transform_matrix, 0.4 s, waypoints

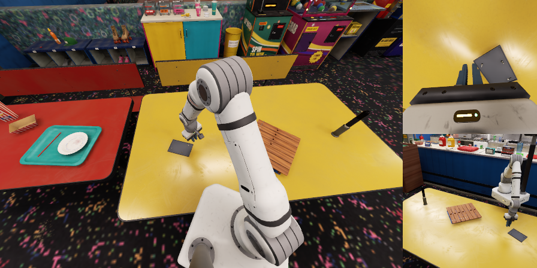R 393 391 87, 10 -5 -99, -91 40 -12, 10. Base. Head 22 55. Camera -10 177 785, 53 22 -82, 38 -92 0
matrix: -0.401 -0.910 0.104 0.393 -0.916 0.398 -0.051 0.391 0.005 -0.115 -0.993 0.087; gripper: 0.010
base: 0.000 0.000 0.000
head: 0.391 0.959

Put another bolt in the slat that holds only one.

matrix: -0.479 -0.877 0.043 0.378 -0.874 0.481 0.077 0.427 -0.088 -0.001 -0.996 0.067
head: 0.390 0.958
